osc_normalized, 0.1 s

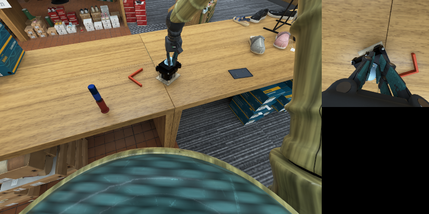R 814 -21 173, 11 2 -99, -17 99 0, 15. Base. Camera 124 4 654, 59 3 -81, 6 -100 0

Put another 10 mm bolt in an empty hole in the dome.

[0.023, -0.067, 0.060, -0.005, 0.037, -0.148, 0.78, 0.000, 0.000, 0.000]
